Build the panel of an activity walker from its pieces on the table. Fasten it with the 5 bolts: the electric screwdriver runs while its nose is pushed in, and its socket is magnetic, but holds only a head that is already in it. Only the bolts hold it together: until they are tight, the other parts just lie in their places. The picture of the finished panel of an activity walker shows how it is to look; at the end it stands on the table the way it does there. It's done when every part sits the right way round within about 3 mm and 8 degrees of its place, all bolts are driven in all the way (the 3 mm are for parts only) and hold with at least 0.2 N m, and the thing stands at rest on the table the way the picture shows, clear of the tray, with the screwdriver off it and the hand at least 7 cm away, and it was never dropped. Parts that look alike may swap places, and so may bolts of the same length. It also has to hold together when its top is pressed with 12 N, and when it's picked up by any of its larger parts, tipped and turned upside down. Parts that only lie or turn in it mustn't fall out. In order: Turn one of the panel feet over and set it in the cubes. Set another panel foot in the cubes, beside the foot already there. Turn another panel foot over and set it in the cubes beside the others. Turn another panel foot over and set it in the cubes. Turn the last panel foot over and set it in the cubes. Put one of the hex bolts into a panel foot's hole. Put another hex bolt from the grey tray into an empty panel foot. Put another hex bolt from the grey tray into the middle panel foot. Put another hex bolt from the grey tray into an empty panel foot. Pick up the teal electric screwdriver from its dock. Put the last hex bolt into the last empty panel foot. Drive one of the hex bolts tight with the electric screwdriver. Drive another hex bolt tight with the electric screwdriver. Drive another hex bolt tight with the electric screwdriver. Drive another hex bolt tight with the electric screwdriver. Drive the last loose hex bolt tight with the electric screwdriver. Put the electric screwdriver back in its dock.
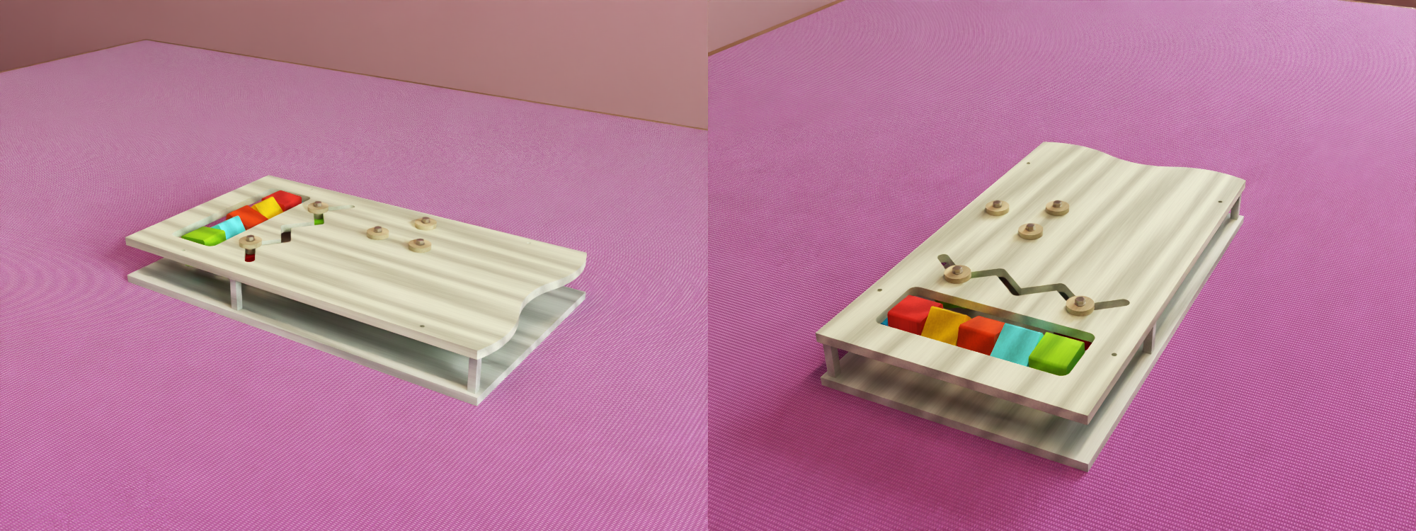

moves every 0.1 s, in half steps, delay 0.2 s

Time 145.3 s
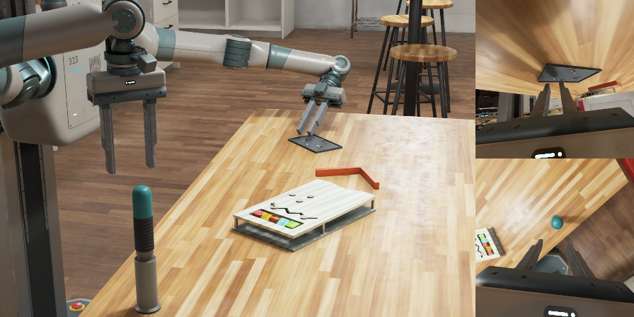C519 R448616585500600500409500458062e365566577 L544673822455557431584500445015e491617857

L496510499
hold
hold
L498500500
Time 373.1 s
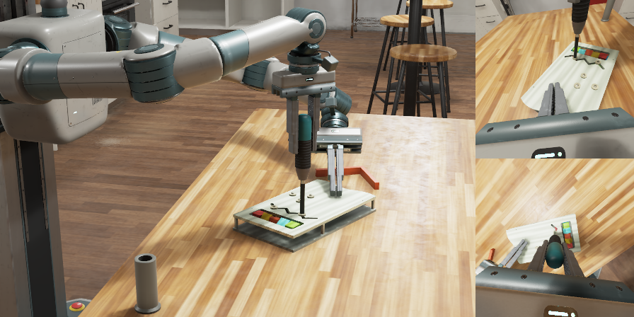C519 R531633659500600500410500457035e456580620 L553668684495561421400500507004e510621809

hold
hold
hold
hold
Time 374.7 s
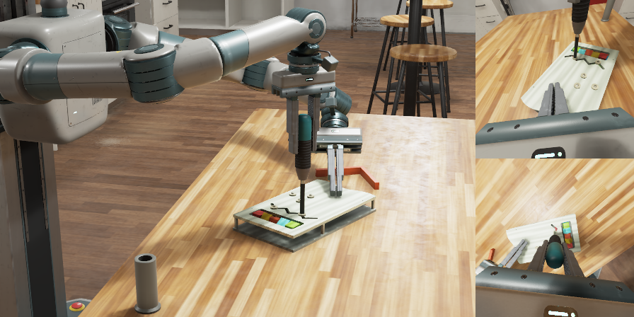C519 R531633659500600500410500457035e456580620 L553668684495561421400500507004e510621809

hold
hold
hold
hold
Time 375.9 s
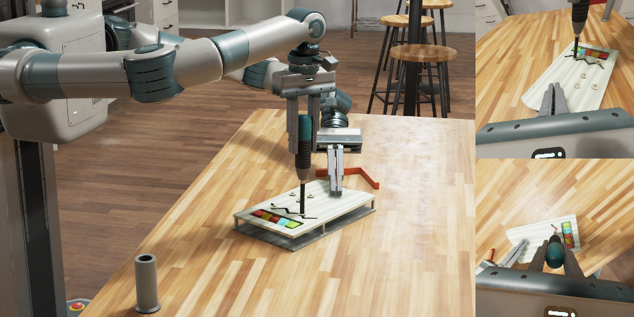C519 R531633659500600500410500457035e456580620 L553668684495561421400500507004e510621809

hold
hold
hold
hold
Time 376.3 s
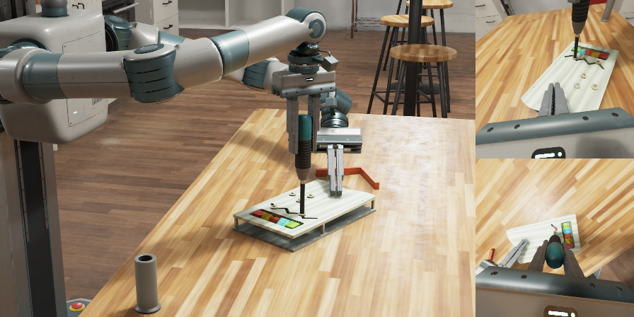C519 R531633659500600500410500457035e456580620 L553668684495561421400500507004e510621809

hold
hold
R498508500
R498502500
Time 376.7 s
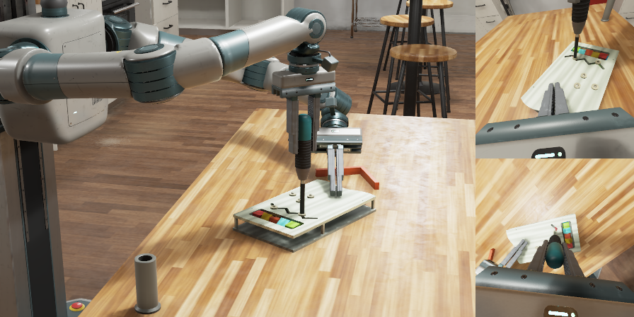C519 R531633659500600500410500457035e456580620 L553668684495561421400500507004e510621809

R498498500
R498494500
R498494500
R498492500
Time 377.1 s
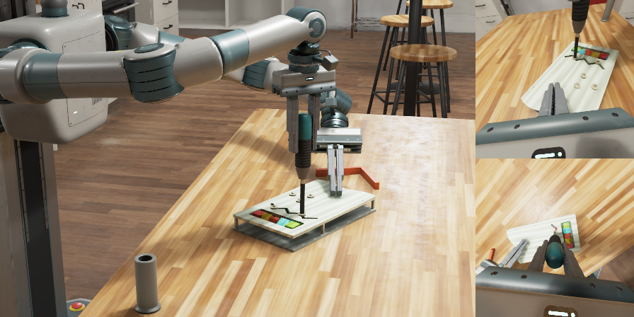C519 R531632659500600500410500457035e456580620 L553668684495561421400500507004e510621809

R498492502
R498488502
R498486502
hold
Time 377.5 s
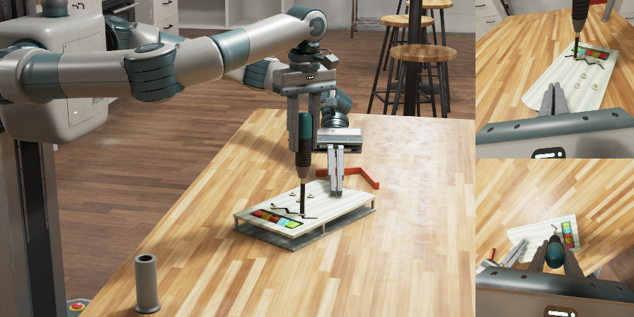C519 R531632659500600500410500457035e456580621 L553668683495561421400500507004e510621809

R498490500
hold
hold
hold
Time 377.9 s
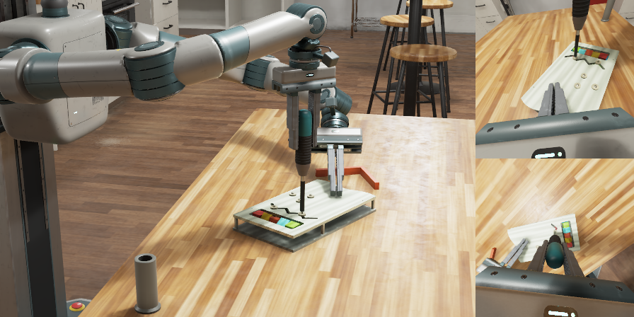C519 R531630659500600500410500457035e456579621 L553668684495561421400500507004e510621809

hold
hold
hold
hold
hold
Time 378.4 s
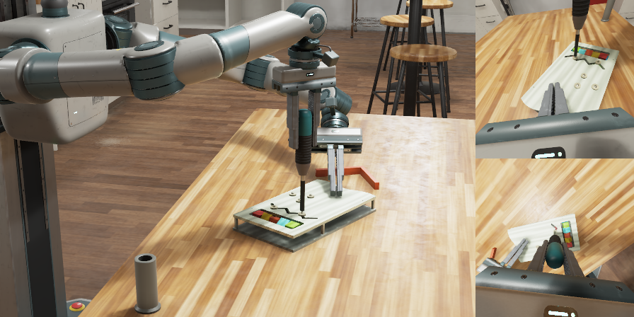C519 R531630659500600500410500457035e456579621 L553668684495561421400500507004e510621809

hold
hold
hold
hold
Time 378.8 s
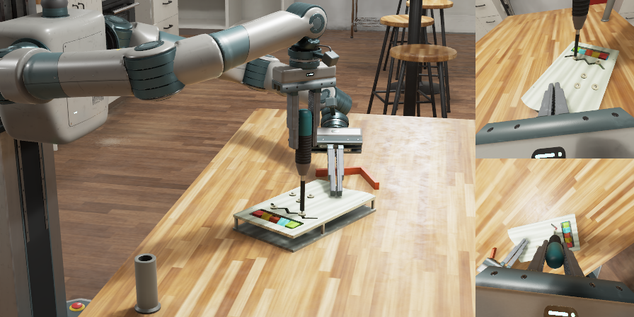C519 R531630659500600500410500457035e456579621 L553668684495561421400500507004e510621809

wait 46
R498494498
R497494495
R498494491
R498496489
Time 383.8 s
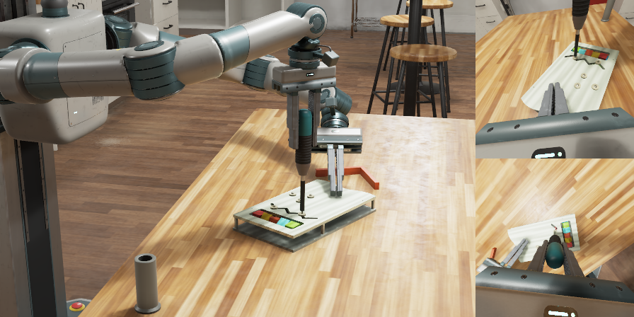C519 R531630658500600500410500457035e456579621 L553668684495561421400500507004e510621809

R498496489
R498496489
R500496490
R500496490
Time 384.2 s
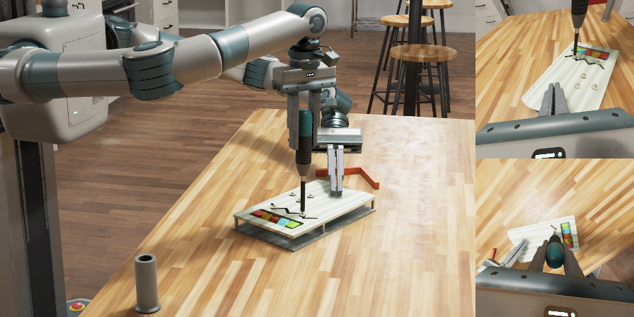C519 R531630657500600500410500457035e456579620 L553668684495561421400500507004e510621809

R500496490
R500496492
R500496492
R497496493
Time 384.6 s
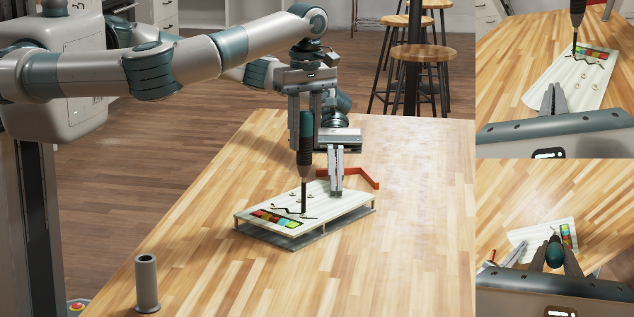C519 R531630655500600500410500457035e455579620 L553668684495561421400500507004e510621809

R497496493
R496496497
hold
hold
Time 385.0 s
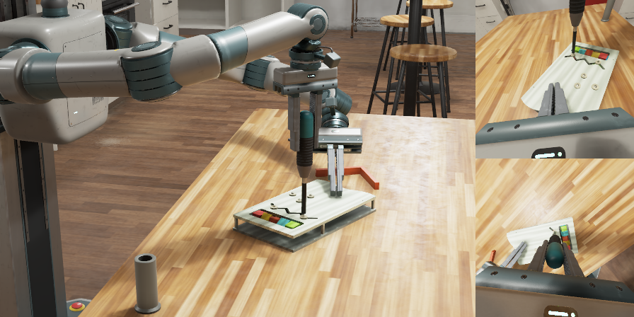C519 R531630654500600500410500457035e455579619 L553668684495561421400500507004e510621809

R498496502498500500500
hold
hold
R498496500
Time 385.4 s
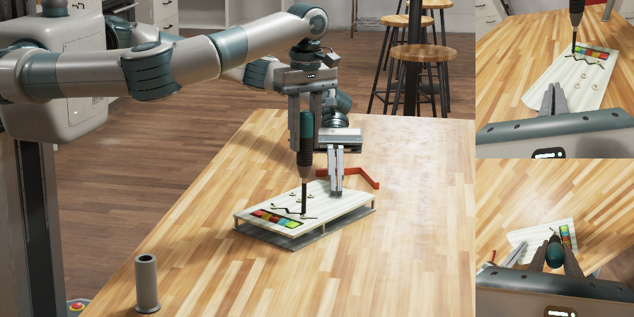C519 R531630654500600500410500457035e455579619 L553668684495561421400500507004e510621809

hold
hold
hold
hold
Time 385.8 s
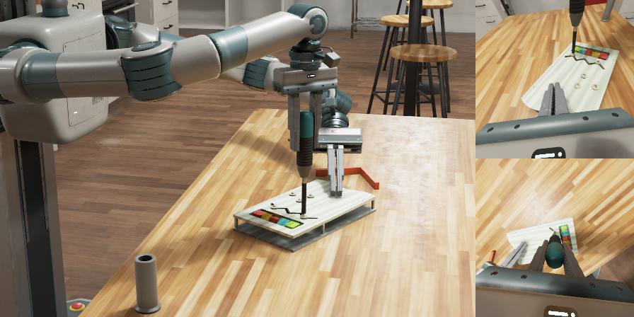C519 R531630654500600500410500457035e455579619 L553668684495561421400500507004e510621809

hold
hold
hold
hold
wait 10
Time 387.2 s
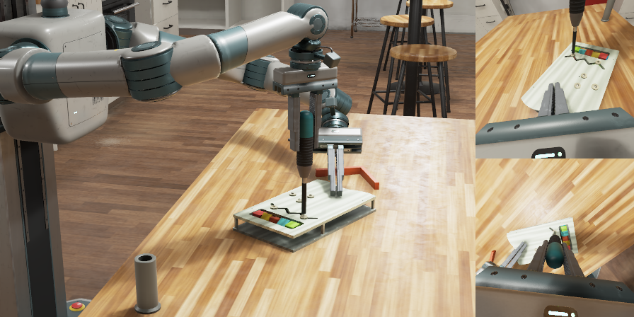C519 R531630654500600500410500457035e455579619 L553668684495561421400500507004e510621809

hold
hold
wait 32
R498500500
R498506500
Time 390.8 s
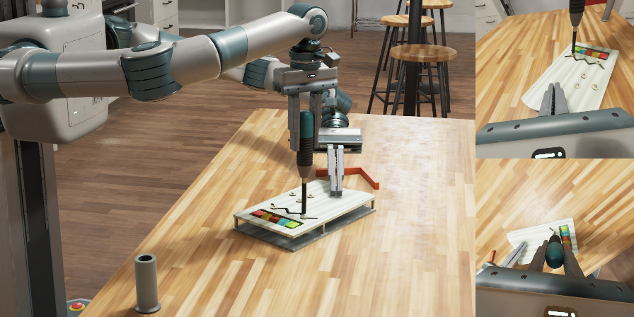C519 R531630654500600500410500457035e455579619 L553668684495561421400500507004e510621809

R498512500
R498516500
hold
hold
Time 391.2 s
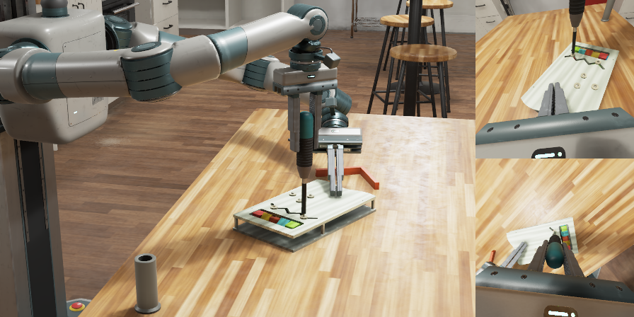C519 R531631654500600500410500457035e455579619 L553668684495561421400500507004e510621809

hold
hold
R498510500
hold
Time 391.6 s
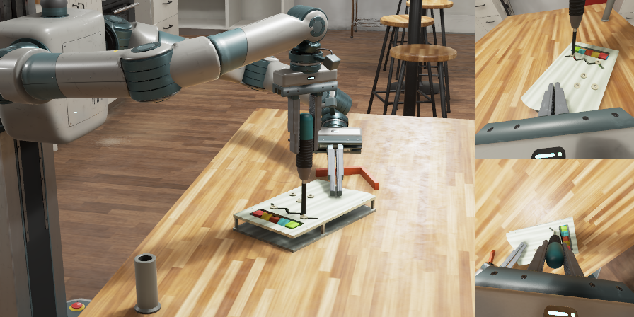C519 R531631654500600500410500457035e455580619 L553668684495561421400500507004e510621809

R498512500
hold
hold
hold
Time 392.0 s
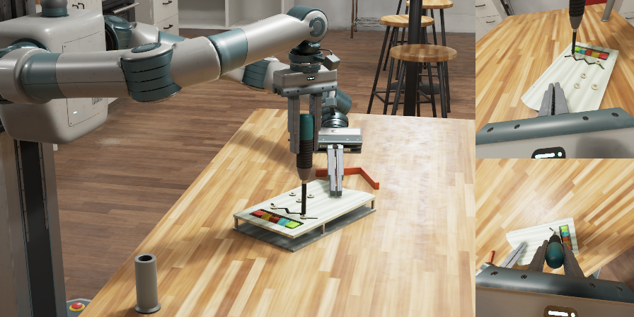C519 R531631654500600500410500457035e455580619 L553668684495561421400500507004e510621809

hold
hold
hold
R498510498
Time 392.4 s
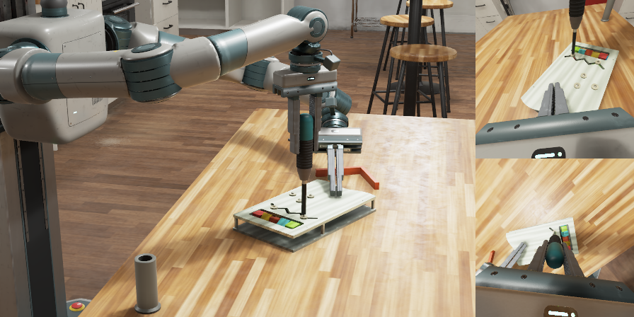C519 R531632654500600500410500457035e455580619 L553668684495561421400500507004e510621809

hold
hold
hold
R498510500
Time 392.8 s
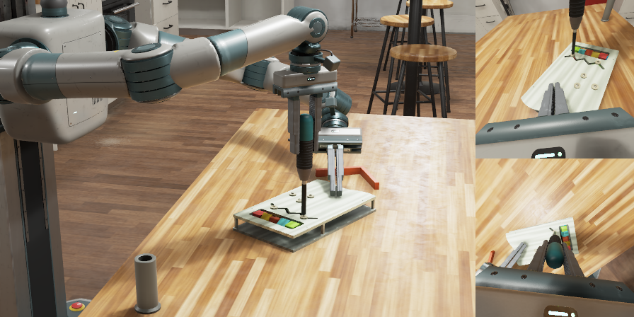C519 R531632654500600500410500457035e455580619 L553668684495561421400500507004e510621809

hold
hold
R498510498
hold
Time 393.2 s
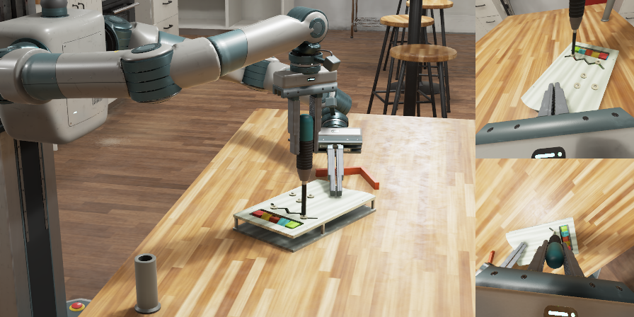C519 R531632654500600500410500457035e455580619 L553668684495561421400500507004e510621809

hold
hold
hold
hold
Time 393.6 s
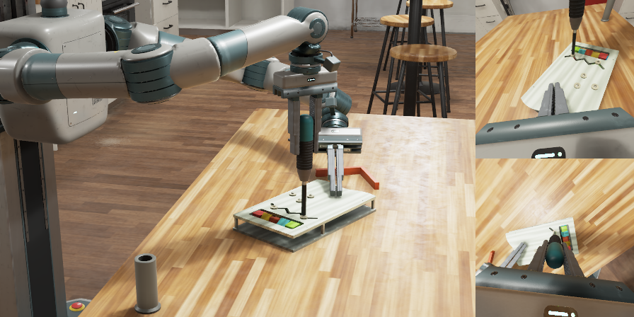C519 R531632654500600500410500457035e455580619 L553668684495561421400500507004e510621809

R498510500e505518503
hold
hold
R500510498
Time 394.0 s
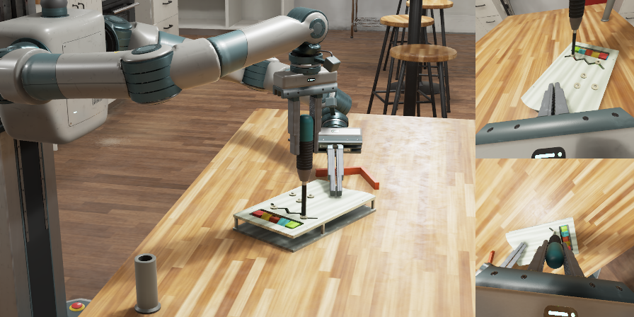C519 R531632654500600500410500457035e455580619 L553668684495561421400500507004e510621809

hold
hold
R500510500
hold
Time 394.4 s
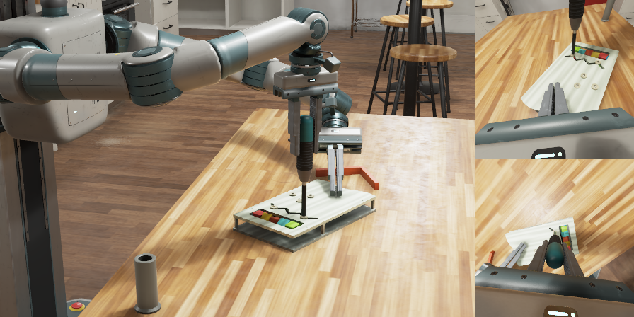C519 R531632654500600500410500457035e455582619 L553668684495561421400500507004e510621809

R498510500
hold
R498512498
hold
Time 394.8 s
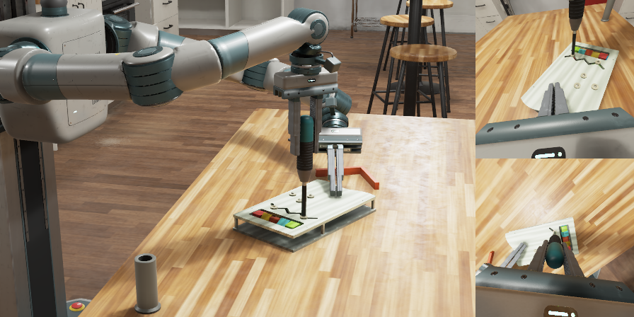C519 R531633654500600500410500457035e456582619 L553668684495561421400500507004e510621809

hold
hold
hold
hold
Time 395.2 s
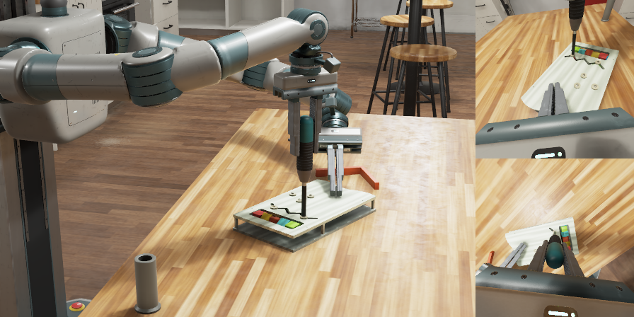C519 R531633654500600500410500457035e455582619 L553668684495561421400500507004e510621809

hold
hold
hold
hold
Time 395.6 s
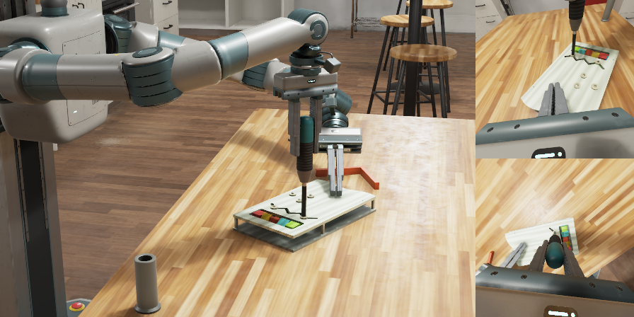C519 R531633654500600500410500457035e455582619 L553668684495561421400500507004e510621809

hold
R500510500
hold
hold
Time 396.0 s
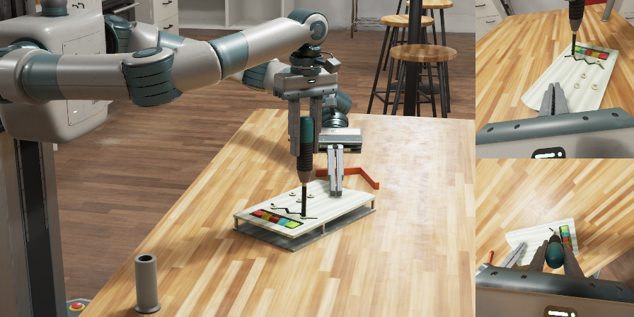C519 R531633654500600500410500457035e455582619 L553668684495561421400500507004e510621809

hold
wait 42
R498500498
R498472498
R495438493e497458505
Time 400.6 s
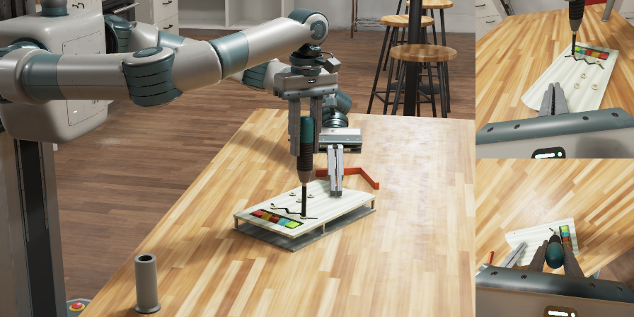C519 R531633654500600500410500457035e456582619 L553668684495561421400500507004e510621809

R484408480e486434499
R464392464e467414481
R441408441e446428454
R422434423e430446433
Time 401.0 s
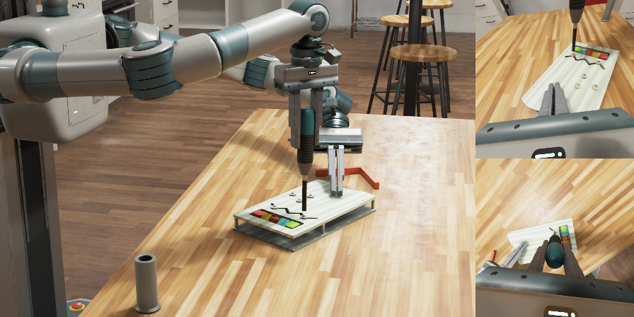C519 R531626653500600500410500457035e455577619 L553668683495561421400500507004e510621809

R408460408e414460419
R403474405
R403478407
R404480409e411496425
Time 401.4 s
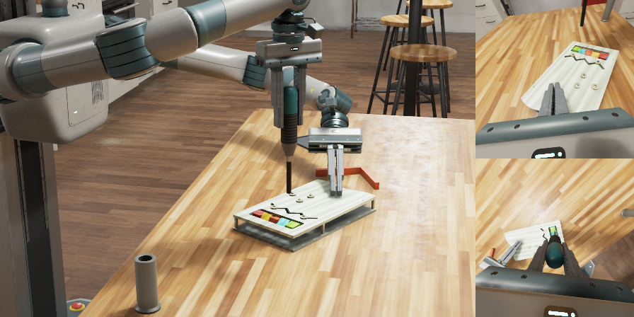C519 R520614642501600499410500457035e443566609 L553668684495561421400500507004e510621809

R405478405
R405478403e404486438
R408478402e403484446
R410480402
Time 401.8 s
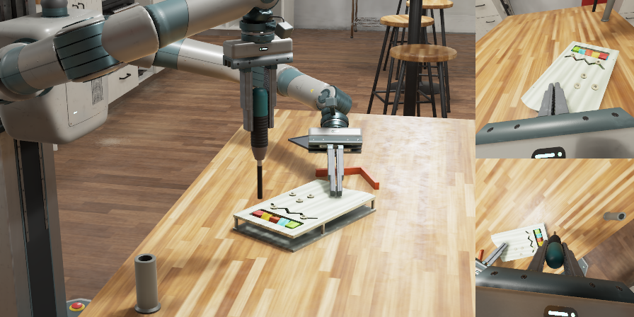C519 R504611627501600500410500457035e427564596 L553668683495561421400500507004e510621809

R409478404
R409476406
R409474406e409496465
R409472404e408490471
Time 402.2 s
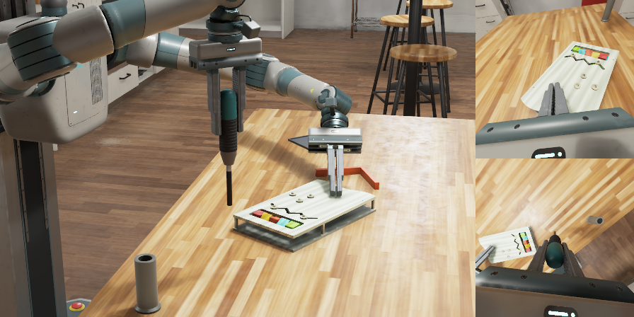C519 R489608610501600500410501457035e410563586 L553668683495561421400500507004e510621809

R407474404
R407476404
R407478404e418506481
R413490407e420506484
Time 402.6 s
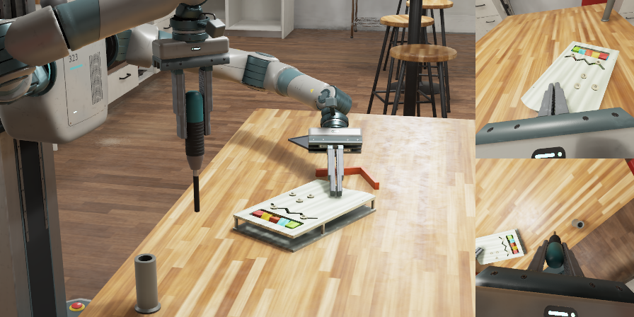C519 R474604594501600500410501457035e394562581 L553668683495561421400500507004e510621809

R419522416
R434560434
R455596458
R475614481
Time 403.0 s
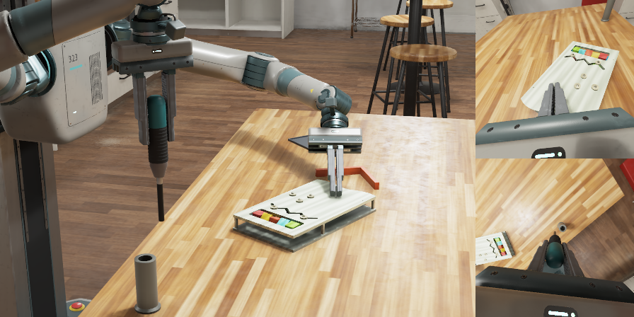C519 R459603578501600500410501457035e379565577 L553668683495561421400500507004e510621809

R491620496e478544489
R495616503
R497598505
R497572505
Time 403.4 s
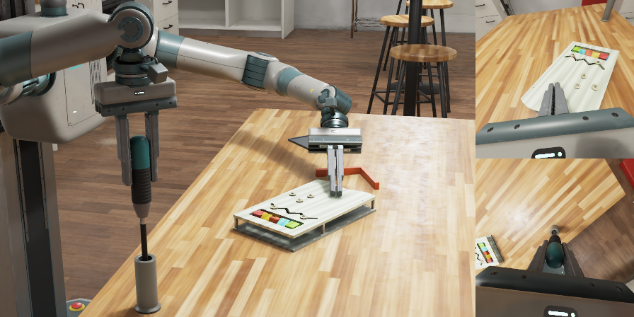C519 R454621573500600500410500457035e371574574 L553668683495561421400500507004e510621809

R497538504
R499514504
hold
hold
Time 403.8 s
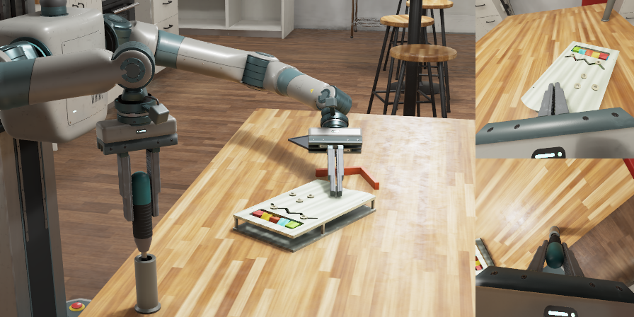C519 R454635573500600500410500457035e369579573 L553668683495561421400500507004e510621809

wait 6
R500496502
R502502502
R502508502
R502514502
R500516502
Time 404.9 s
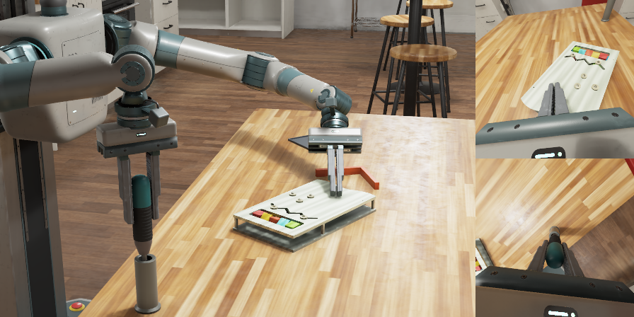C519 R454636573500600500410500457035e369579573 L553668683495561421400500507004e510621809

R500516502
R500512502
R500508502
R500506502500500500535
